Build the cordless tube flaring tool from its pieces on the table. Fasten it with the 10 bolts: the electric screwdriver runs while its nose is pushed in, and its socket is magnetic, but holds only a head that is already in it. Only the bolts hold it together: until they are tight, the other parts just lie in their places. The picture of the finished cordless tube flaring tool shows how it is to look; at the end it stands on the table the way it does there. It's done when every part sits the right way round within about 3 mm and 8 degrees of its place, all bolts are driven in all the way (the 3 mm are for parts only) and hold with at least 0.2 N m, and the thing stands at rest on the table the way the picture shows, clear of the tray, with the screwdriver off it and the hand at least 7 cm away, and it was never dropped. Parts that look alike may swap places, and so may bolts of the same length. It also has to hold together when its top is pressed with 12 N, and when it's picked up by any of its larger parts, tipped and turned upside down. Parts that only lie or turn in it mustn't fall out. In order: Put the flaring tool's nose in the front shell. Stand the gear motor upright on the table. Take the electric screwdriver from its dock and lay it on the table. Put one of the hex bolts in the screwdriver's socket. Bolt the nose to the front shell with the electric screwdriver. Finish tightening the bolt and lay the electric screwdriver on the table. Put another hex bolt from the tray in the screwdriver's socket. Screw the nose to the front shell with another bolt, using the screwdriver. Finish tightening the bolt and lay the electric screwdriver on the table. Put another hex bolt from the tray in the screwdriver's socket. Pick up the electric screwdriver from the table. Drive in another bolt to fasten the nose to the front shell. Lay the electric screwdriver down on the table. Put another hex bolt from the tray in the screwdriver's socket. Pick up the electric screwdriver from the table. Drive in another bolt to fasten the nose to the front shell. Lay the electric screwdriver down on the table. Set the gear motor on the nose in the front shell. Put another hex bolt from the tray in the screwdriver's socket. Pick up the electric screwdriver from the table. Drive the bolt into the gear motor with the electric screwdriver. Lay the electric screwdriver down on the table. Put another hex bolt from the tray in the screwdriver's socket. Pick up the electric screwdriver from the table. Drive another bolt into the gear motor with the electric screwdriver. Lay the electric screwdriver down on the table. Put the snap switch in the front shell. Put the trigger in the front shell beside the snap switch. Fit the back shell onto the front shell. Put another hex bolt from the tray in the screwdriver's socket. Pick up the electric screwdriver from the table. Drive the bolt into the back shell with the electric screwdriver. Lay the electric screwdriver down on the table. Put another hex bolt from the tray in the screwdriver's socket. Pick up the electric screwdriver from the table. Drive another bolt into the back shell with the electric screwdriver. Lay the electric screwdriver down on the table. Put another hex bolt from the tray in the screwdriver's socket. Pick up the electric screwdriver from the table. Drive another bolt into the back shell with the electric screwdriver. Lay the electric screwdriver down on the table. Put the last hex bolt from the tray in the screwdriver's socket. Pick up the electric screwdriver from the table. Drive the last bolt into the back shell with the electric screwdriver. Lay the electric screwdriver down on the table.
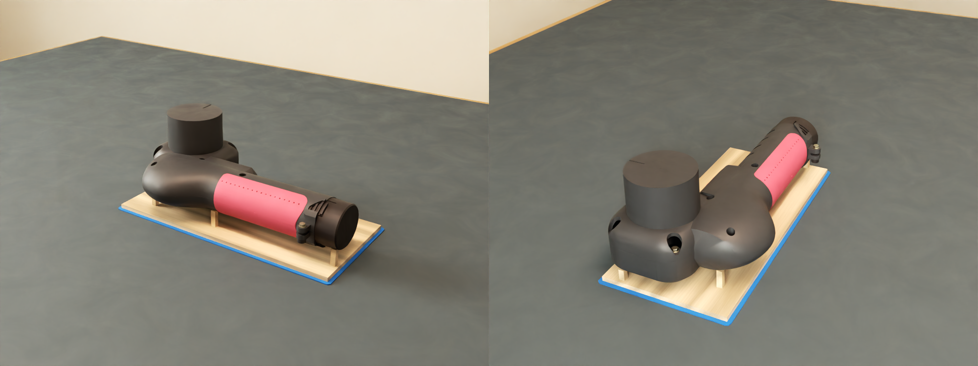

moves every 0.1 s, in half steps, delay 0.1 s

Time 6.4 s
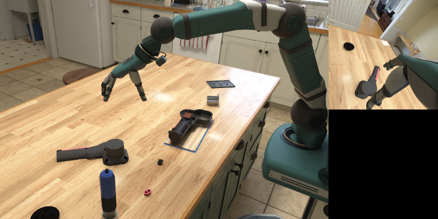C528 R475596449500600500400500494096t515488623i521606624m504606625e592535461

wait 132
R500498500
R500492500e500492500
R500480500e500480500
R500470500e500468500
R500460500e500458500
R500452500e500450500
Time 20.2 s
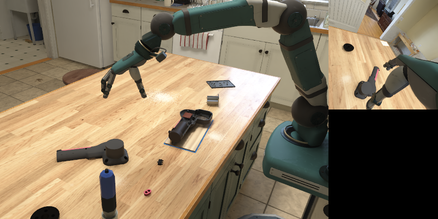C528 R475591449500600500400500494096t515488623i521606624m504606625e592529461

R500444500e500442500
R502436500e500434500
R500430500e500424500
R500426502e498414500
R500424502e496402500
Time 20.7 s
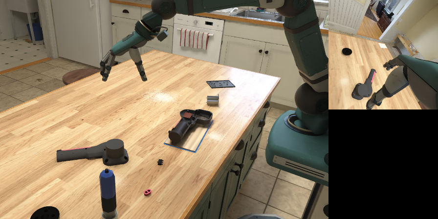C528 R475575449500600499400500494096t515488623i521606624m504606625e592516461

R500424500e494390499
R498422500e494380499
R498426500e492372499
R498430500e490364499
R498438500e490360499
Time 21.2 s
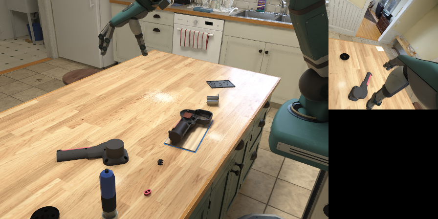C528 R475557449499600499400499494096t515488623i521606624m504606625e593506461

R498444500e490360499
R496452500e488362499
R496462500e488370499
R498472500e488382499
R498484500e490396499
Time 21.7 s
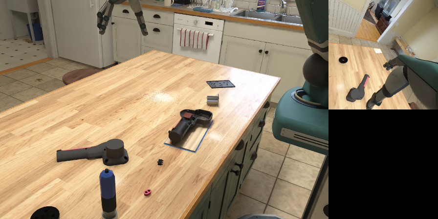C528 R475543449499600499400499494096t515488623i521606624m504606625e593491461

Re490416499
Re492436499
Re494454499
R500500502
hold
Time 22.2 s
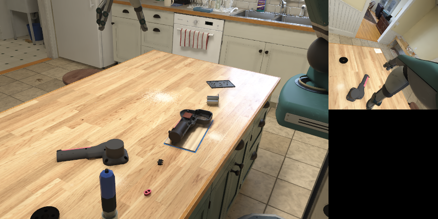C528 R475541449500600499400500494096t515488623i521606624m504606625e592481461

hold
hold
hold
hold
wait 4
R510512497
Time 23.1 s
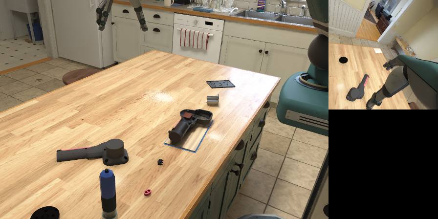C528 R475541449500600500400500494096t515488623i521606624m504606625e592480461

R523532494500498500500
R539554493
R551570494500498500500
R559580495500498500500
R561584495500496500500
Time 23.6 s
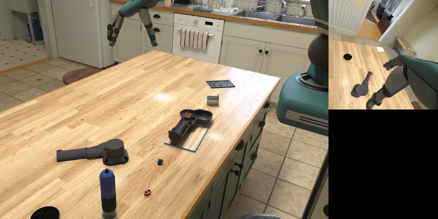C528 R485556448500600500400500493096t515488623i521606624m504606625e598477461

R559584493
R553582491500496500500
R551578493
R553576495500498498500
R555578495500498498500
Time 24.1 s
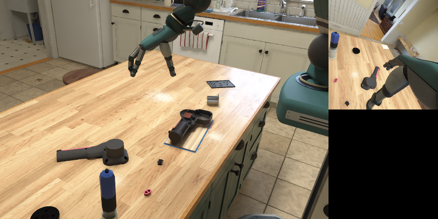C528 R500577446500600500401500490096t515488623i521606624m504606625e602476460

R555582495
R549586492500498500500
R539588489500496500500
R529592489
R523596490500498500500
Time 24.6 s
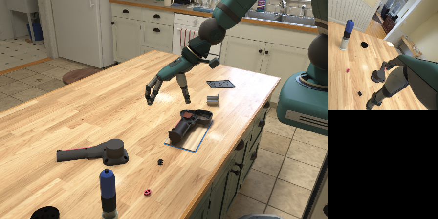C528 R510597444500600500401500487096t515488623i521606624m504606625e598478459

R517598491500498500500
R513598489500496500500
R509586489
R511572491500498500500
R509554495
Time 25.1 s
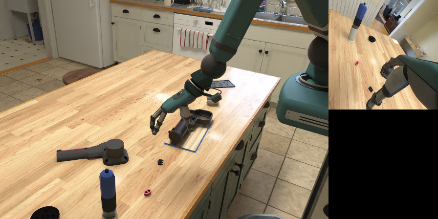C528 R514621442500600500401500485096t515488623i521606624m504606625e580488456

R508540499500498500500
R504524500
hold
R500500500
hold
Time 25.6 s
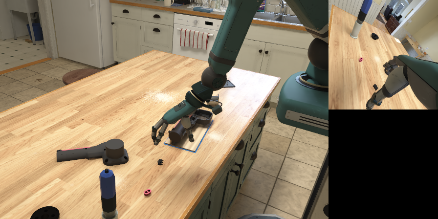C528 R515628441500600500401500484096t515488623i521606624m504606625e574493454

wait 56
R500498500
R502482500
R506460501
R508434501500500502500
R506416501500500504500
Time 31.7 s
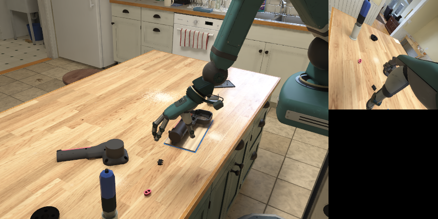C528 R516621441499600500401499484096t515488623i521606624m504606625e580488455

R508408503500500504500
R512410503500500504500
R512408505
R512406505500500502500
R510416505500500502500
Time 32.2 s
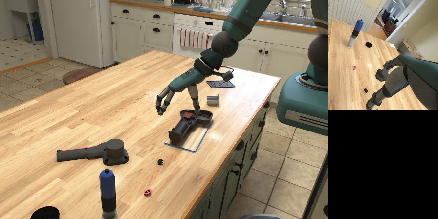C528 R518599442496600500401496484096t515488623i521606624m504606625e597478458

R510434501500500502500
R506454501
R502468500
R500482500500500500500
hold
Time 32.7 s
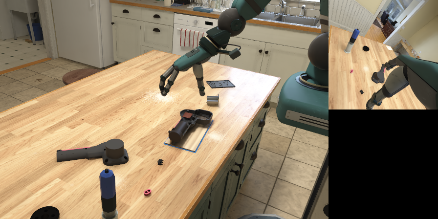C528 R520585442495600500401495484096t515488623i521606624m504606625e613473460

hold
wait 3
R500500502 B500500497
R499500506500502500500 B499500492
R499500514500504500500 B498500485
R498500522500506502500 B497500478
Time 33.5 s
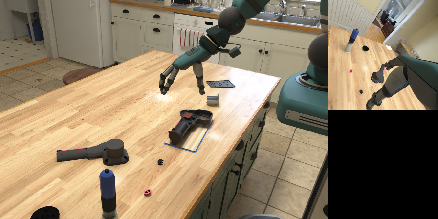C528 R520585444495600500401495486096t515488623i521606624m504606625e613473461

R498500526500506502500 B497500470
R499500530500508500500 B496500464
R499500530500508500500 B495500457
R501500528500506500500 B494500452
R503500528502506500500 B494500446
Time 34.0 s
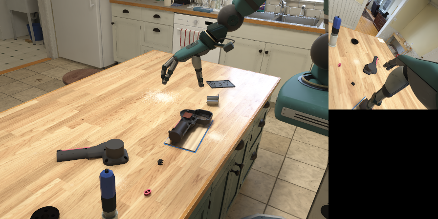C528 R521585465494600500400494505096t515488623i521606624m504606625e617473465

R504500526500506500500 B493500440
R504500526500506500500 B492500434
R506498525500506500500 B492501430
R508498521 B491501426
R508500519500504500500 B491501423
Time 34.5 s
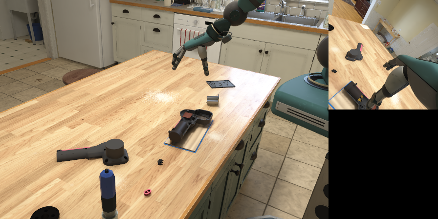C528 R532585496495600502406494532096t515488623i521606624m504606625e624473469

R509500517500504500500 B490501419
R507500515500504500500 B490501417
R507500513 B490501415
R507500511500502500500 B490501413
R507500509500502500500 B490501411
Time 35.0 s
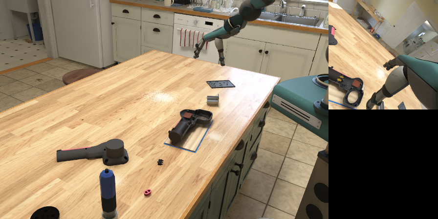C528 R552585524496600504419494558096t515488623i521606624m504606625e631473471

R505500507 B490501411
B490501411
R502500502500500500500 B489501412
B489501413
R500500498 B490501415
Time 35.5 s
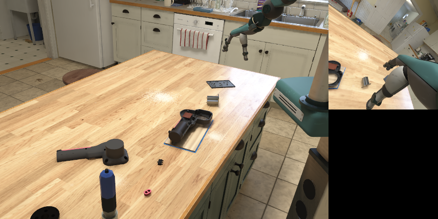C528 R588585549498600505445494584096t515488623i521606624m504606625e643473470

R496500498 B491501417
R492500497500498500500 B491501420
R490500497 B491501423
R488500495500496500500 B491501427
R486500495500496500500 B492501432
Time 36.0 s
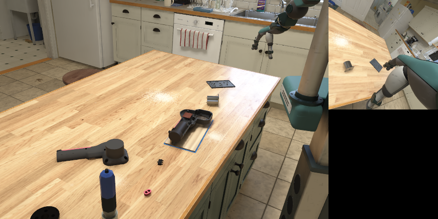C528 R619585557499600506470494595096t515488623i521606624m504606625e651473467

R484500497500496500500 B493501436
R482498496500496500500 B494501441
R480500496500496500500 B494501447
R478500496500494500500 B494501453
R476500496500494500500 B495501459
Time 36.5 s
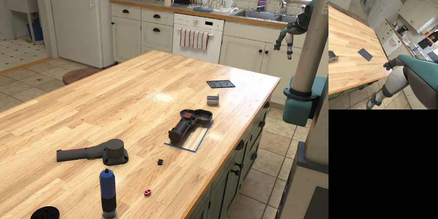C528 R640585558500600506488494599096t515488623i521606624m504606625e655473463

R474500498500494500500 B496501466
R472500499500494500500 B497501473
R472500499500494500500 B498501479
R470500497500494500500 B499501485
R472500499500494500500
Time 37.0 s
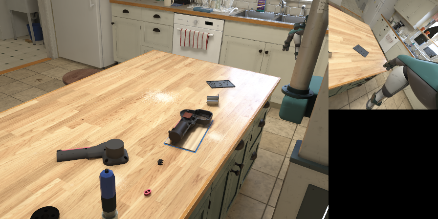C528 R645585556500600506492494600096t515488623i521606624m504606625e656473462

R472500499500494500500 B495501498
R474500498500494500500 B485501500
R480498496 B472500502
R482496494502498500500 B459500506
R484498497500498500500 B448500506
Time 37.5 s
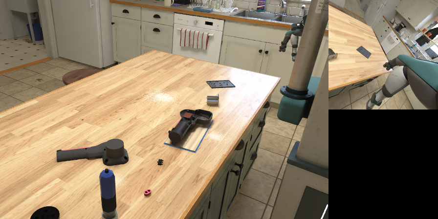C528 R637585550499600505489495599096t515488623i521606624m504606625e650473454

R490500497500498500500 B440500504
B435499505
R500498496 B434499505
R502498498 B436499503
R506500501 B441499501
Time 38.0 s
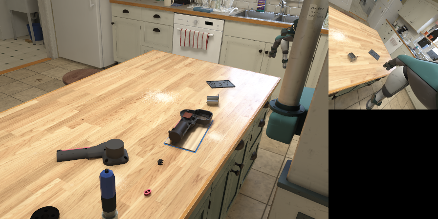C528 R617585523499600506488494599096t515488623i521606624m504606625e631473426

R506502503500502500500 B448499501
R506500503 B459499501
B472499500
R506502503 B486499499
hold
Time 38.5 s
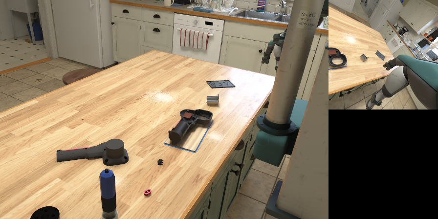C528 R606585504500600506488494599096t515488623i521606624m504606625e621473411

R504502502
hold
hold
hold
hold
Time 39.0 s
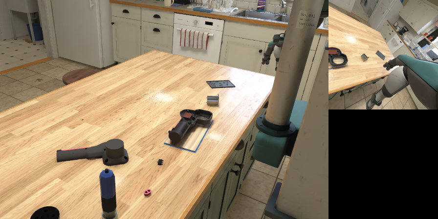C528 R606585504500600506488494599096t515488623i521606624m504606625e621473411

hold
hold
R498500500
hold
R502500500 B500500500
hold
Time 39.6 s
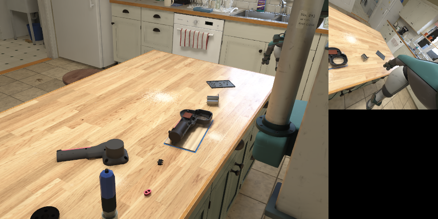C528 R607585505500600506488494599096t515488623i521606624m504606625e621473411

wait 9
B500500501
R496500500 B500500505
R490500499500498500500 B500500512
R480500498500496500500 B501500519
R474500498500494500500 B501500526
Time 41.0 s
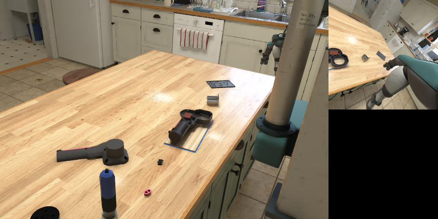C528 R604585504499600506486494599096t515488623i521606624m504606625e621473411

R472500496500494500500 B501500533
R472500494500492500500 B501500539
R472498494500494500500 B502500545
R474500494500494500500 B502500551
R474500494500494500500 B502500557
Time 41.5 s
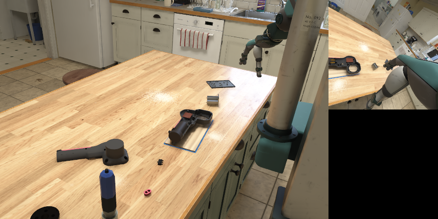C528 R583585501498600506469494595096t515488623i521606624m504606625e616473412

R477500492500494500500 B502500561
R479500490500494500500 B503500566
R481500490 B503500571
R481500490500496502500 B503500575
R483500488500496500500 B503500578
